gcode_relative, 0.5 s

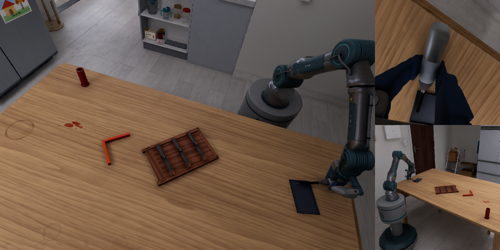R 544 275 35, -7 26 -96, 97 25 0, 29. Base. Camera 1109 -304 887, -60 -12 -79, -31 95 9

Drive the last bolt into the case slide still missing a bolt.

G91 G1 X3.6 Y-15.0 Z0.2 A0.0 B0.0 C0.0 S0.4
